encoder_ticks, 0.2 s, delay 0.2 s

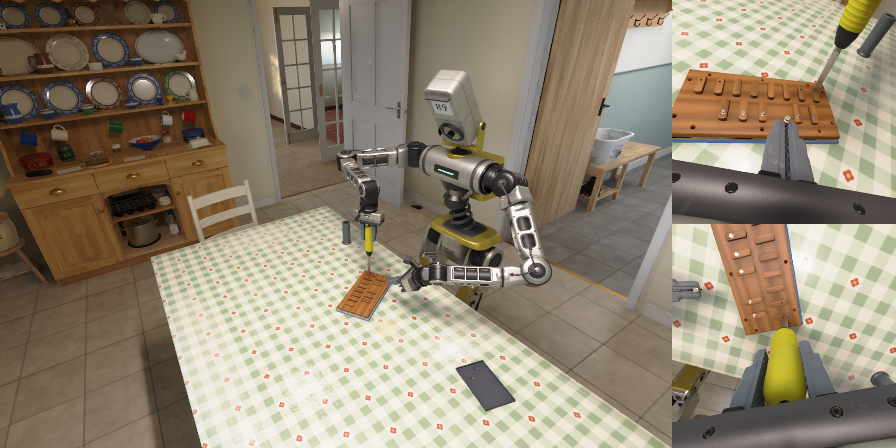R joints 86 38 -92 113 -95 87 45, 387 -114 204, 1 0 -100, 52 -86 1, 32. L joints 22 44 -54 106 -99 33 -46, 396 39 89, 26 -82 -51, -95 -31 1, 2. Torso joints 453. Base. Camera 1137 885 936, -46 -76 -47, -84 54 -5
3028,2475,997,3338,967,3037,2561,32,2296,2544,1435,3253,927,2420,1528,2,453,0,0,2048

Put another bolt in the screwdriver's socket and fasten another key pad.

3037,2479,1006,3343,979,3043,2562,0,2296,2544,1435,3254,925,2419,1530,0,453,0,0,2048
